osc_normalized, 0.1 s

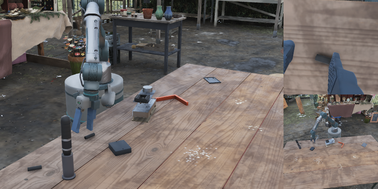R 330 -490 43, -8 -7 -99, 24 97 -9, 62. Base. Camera 1201 -1588 703, -46 82 -34, 87 49 1

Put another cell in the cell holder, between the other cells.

[-0.007, 0.056, -0.002, -0.070, 0.074, 0.009, -0.37, 0.000, 0.000, 0.000]
